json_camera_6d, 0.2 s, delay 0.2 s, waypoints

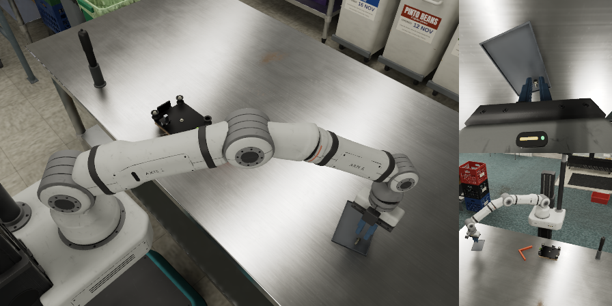R 359 211 992, -11 74 66, 72 52 -46, 14. Base. Camera 923, -1 -66 -75
{"arm": {"position": [0.359, 0.211, 0.992], "rotation": [0.680, -0.427, 0.596, 0.725, 0.517, -0.456], "gripper": 0.014}, "base": [0.000, 0.000, 0.000]}

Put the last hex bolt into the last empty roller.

{"arm": {"position": [0.359, 0.216, 1.000], "rotation": [0.673, -0.433, 0.600, 0.731, 0.510, -0.452], "gripper": 0.014}, "base": [0.000, 0.000, 0.000]}
